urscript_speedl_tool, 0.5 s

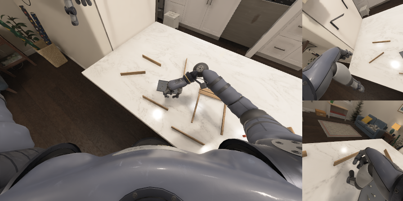R 117 542 302, -18 94 -29, -98 -20 -4, 9, tips 17 30 107, 18 65 108, 6 43 74, -10 40 66, -21 39 59. L -197 131 358, 0 100 0, 3 0 -100, 96, tips 15 12 123, 21 -106 124, 4 -106 125, -13 -107 122, -28 -104 102. Base. Camera 594, 0 89 46, 100 0 0

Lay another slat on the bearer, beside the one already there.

speedl(in_tool([0.000, 0.141, 0.044, 0.50, -0.06, -1.28]), a=5) # right
rq_move(230) # right
set_thumb([0.000, 0.000, 0.000]) # right
set_index([0.000, 0.000, 0.000]) # right
set_middle([0.000, 0.000, 0.000]) # right
set_ring([0.000, 0.000, 0.000]) # right
set_little([0.000, 0.000, 0.000]) # right
speedl(in_tool([0.000, 0.000, 0.000, 0.00, 0.00, 0.00]), a=5) # left
rq_move(0) # left
set_thumb([0.000, 0.000, 0.000]) # left
set_index([0.000, 0.000, 0.000]) # left
set_middle([0.000, 0.000, 0.000]) # left
set_ring([0.000, 0.000, 0.000]) # left
set_little([0.000, 0.000, 0.000]) # left
set_base([0.000, 0.000, 0.000])
